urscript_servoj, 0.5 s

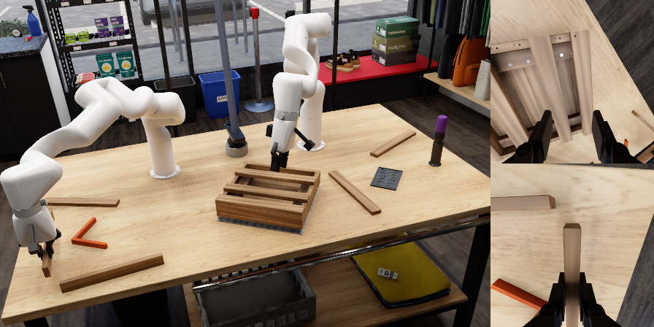R joints -12 52 -42 74 35 69 -59, 566 -734 94, -1 3 -100, 6 -100 -3, 15. L joints 63 8 -33 114 16 46 67, 522 27 218, 14 -22 -97, 71 -66 25, 49. Camera 1753 -376 946, -85 20 -49, 26 96 -6
servoj([-0.2142, 0.9008, -0.7267, 1.2901, 0.6027, 1.2008, -1.0367]) # right
rq_move(212) # right
servoj([1.1004, 0.1478, -0.5828, 1.9914, 0.2851, 0.8075, 1.1765]) # left
rq_move(114) # left

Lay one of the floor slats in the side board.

servoj([0.0441, 0.7313, -0.8543, 1.5828, 0.6011, 1.2419, -0.6558]) # right
rq_move(255) # right
servoj([1.0830, -0.4825, -0.5592, 2.5871, 0.2184, 0.3831, 0.9052]) # left
rq_move(102) # left
